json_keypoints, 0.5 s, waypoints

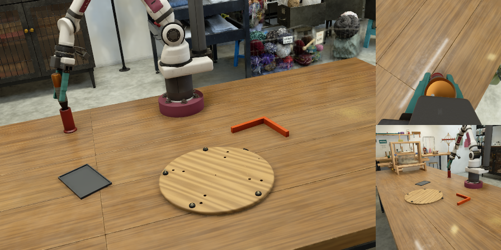R 2 -424 135, 21 -34 -92, -88 -48 -2, 32. Camera 1395 -280 634, -88 19 -45, 25 96 -10
{"arm": {"points": [-22.9, -383.7, 245.3, 25.4, -411.9, 135.9, -20.6, -437.1, 134.7]}}

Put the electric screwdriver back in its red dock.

{"arm": {"points": [-25.0, -380.3, 245.0, 9.4, -416.3, 135.4, -8.1, -426.0, 134.9]}}
